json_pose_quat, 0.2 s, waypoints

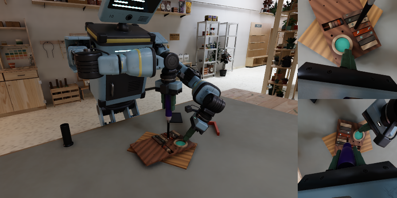R 472 15 196, -2 3 -100, 94 35 -1, 34. L 533 72 44, -34 -41 -84, -76 64 -1, 0. Base. Camera 1022 -445 472, -80 51 -31, 55 83 -3
{"right": {"position": [0.472, 0.015, 0.196], "rotation": [0.014, -0.569, -0.822, -0.007], "gripper": 0.034}, "left": {"position": [0.533, 0.072, 0.044], "rotation": [0.251, 0.404, -0.871, 0.120], "gripper": 0.000}, "base": [0.000, 0.000, 0.000]}

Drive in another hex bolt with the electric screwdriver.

{"right": {"position": [0.473, 0.015, 0.191], "rotation": [0.013, -0.569, -0.822, -0.006], "gripper": 0.020}, "left": {"position": [0.532, 0.074, 0.035], "rotation": [0.251, 0.407, -0.871, 0.114]}}
